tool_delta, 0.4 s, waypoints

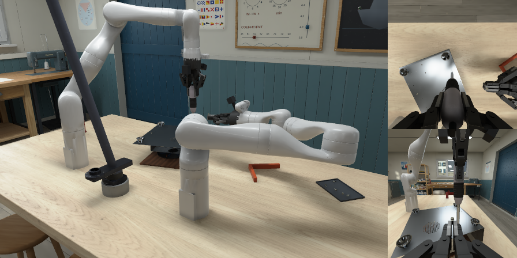R 73 391 1339, -79 9 60, 61 0 79, 2. L -12 291 1427, 0 100 0, 79 0 -61, 31. Camera 599, -1 31 95, 100 2 0

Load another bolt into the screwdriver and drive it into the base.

R500500500500500500499 L501499508499500500490
